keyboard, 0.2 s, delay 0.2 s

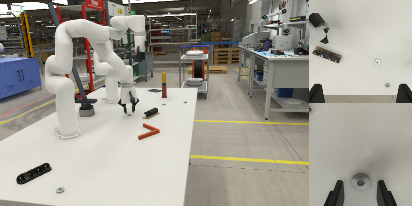R -181 465 1514, 0 100 0, -93 0 -38, 44. L -96 160 1666, 0 100 0, 19 0 98, 89. Camera 507, -1 27 96, 100 4 0

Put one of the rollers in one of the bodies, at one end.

R> f6 s1
